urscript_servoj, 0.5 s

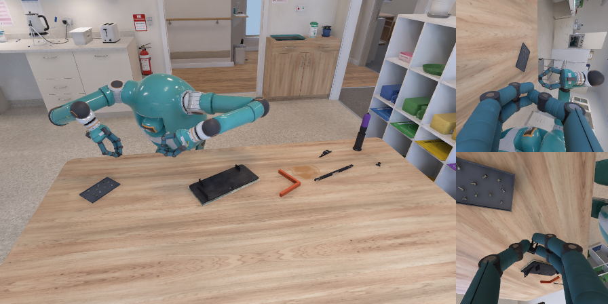R joints 103 44 -47 103 102 -94 -103, 438 16 913, -19 36 -91, -98 -13 15, 4, tips 0 -11 145, 12 9 146, -12 11 146. L joints -25 91 58 122 -30 49 -64, 410 252 976, 30 -84 -45, 13 -43 89, 0, tips 0 2 137, 12 -5 141, -12 -5 141. Torso joints 350. Base. Camera 1184 868 1586, -77 -32 -55, -38 92 0
servoj([1.8052, 0.7739, -0.8175, 1.8053, 1.7790, -1.6393, -1.8050]) # right
rq_move(247) # right
set_thumb([0.000, -0.011, 0.145]) # right
set_index([0.012, 0.009, 0.146]) # right
set_middle([-0.012, 0.011, 0.146]) # right
servoj([-0.4386, 1.5940, 1.0099, 2.1365, -0.5268, 0.8500, -1.1131]) # left
rq_move(255) # left
set_thumb([0.000, 0.002, 0.137]) # left
set_index([0.012, -0.005, 0.141]) # left
set_middle([-0.012, -0.005, 0.141]) # left
set_torso([0.350])
set_base([0.000, 0.000, 0.0000])

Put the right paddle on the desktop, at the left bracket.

servoj([1.8529, 0.6044, -0.7565, 1.5780, 1.7720, -1.6322, -2.4449]) # right
rq_move(255) # right
set_thumb([0.000, -0.006, 0.143]) # right
set_index([0.012, 0.006, 0.145]) # right
set_middle([-0.012, 0.004, 0.144]) # right
servoj([0.0166, 1.7246, 0.3045, 2.2266, 0.0712, 0.4955, -1.6851]) # left
rq_move(220) # left
set_thumb([0.000, 0.018, 0.146]) # left
set_index([0.012, -0.016, 0.147]) # left
set_middle([-0.012, -0.016, 0.147]) # left
set_torso([0.352])
